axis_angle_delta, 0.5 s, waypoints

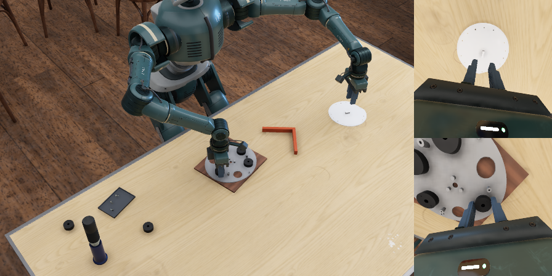R 450 -211 26, 0 0 -100, 86 -51 0, 35. L 541 409 83, -1 0 -100, -90 44 1, 26. Base. Camera 1399 -1004 1432, -56 43 -71, 63 77 -2

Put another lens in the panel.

right position: 0.0 0.0 -0.2; rotation: 0.95 -0.29 -0.15 0.1; gripper: 5.0
left position: 0.0 0.0 0.0
base: 0.0 0.0 0.0
